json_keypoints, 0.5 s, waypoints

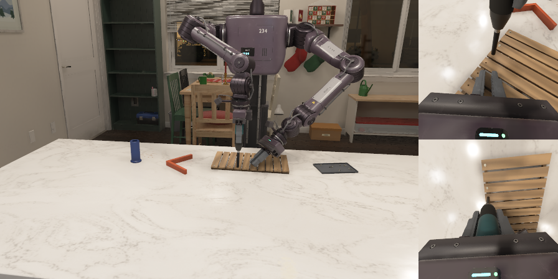R 516 -37 896, 0 -1 -100, -100 0 0, 33. L 490 25 789, 39 -67 -63, -87 -50 0, 12. Base. Camera 1741 43 1273, -94 -15 -30, -16 99 0
{"right": {"points": [516.9, -35.8, 1016.0, 543.0, -36.7, 895.9, 489.9, -36.7, 896.1]}, "left": {"points": [442.9, 105.6, 864.5, 475.9, 17.1, 788.8, 503.5, 32.9, 788.9]}, "base": [0.0, 0.0, 0.000]}

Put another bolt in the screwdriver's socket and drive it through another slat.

{"right": {"points": [517.1, -36.5, 1036.2, 526.9, -36.5, 916.2, 506.9, -36.5, 916.2]}, "left": {"points": [442.6, 105.9, 860.6, 474.9, 17.8, 784.1, 502.5, 33.7, 784.2]}, "base": [0.2, 0.1, 0.000]}
